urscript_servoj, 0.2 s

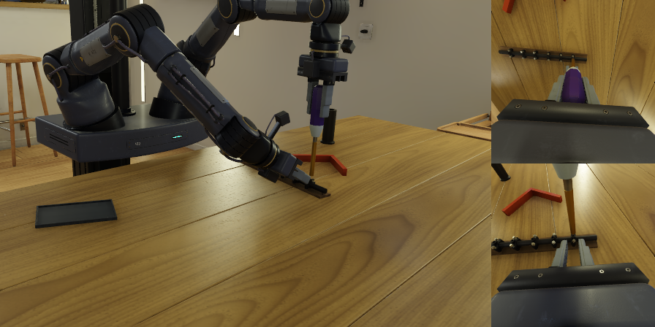R joints -5 72 -2 61 55 49 64, 643 59 41, 14 84 -53, 99 -16 0, 20. L joints -25 65 -34 33 11 89 -92, 651 92 196, -1 -1 -100, 99 -16 -1, 31. Torso joints 455. Base. Camera 1265 -798 397, -65 70 -30, 72 69 5
servoj([-0.0953, 1.2521, -0.0433, 1.0623, 0.9616, 0.8589, 1.1201]) # right
rq_move(208) # right
servoj([-0.4279, 1.1295, -0.5990, 0.5816, 0.1888, 1.5579, -1.6124]) # left
rq_move(183) # left
set_torso([0.455])
set_base([0.000, 0.000, 0.0000])

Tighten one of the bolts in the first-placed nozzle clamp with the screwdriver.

servoj([-0.0992, 1.2848, -0.0375, 1.0394, 0.9654, 0.8455, 1.1162]) # right
servoj([-0.4283, 1.1284, -0.5991, 0.5810, 0.1886, 1.5594, -1.6124]) # left
rq_move(255) # left
set_base([0.000, 0.000, 0.0001])
